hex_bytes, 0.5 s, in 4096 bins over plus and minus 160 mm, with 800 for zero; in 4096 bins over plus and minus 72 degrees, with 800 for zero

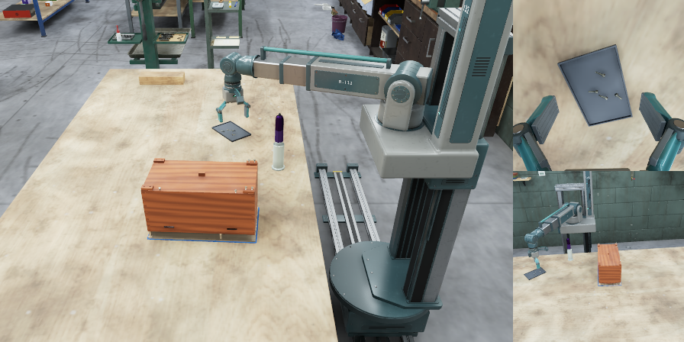R -92 826 1645, 0 100 0, -92 0 -38, 96. Base. Camera 899, 0 55 84, 100 0 0

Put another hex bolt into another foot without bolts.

80A8308318067F6A879FA800800800
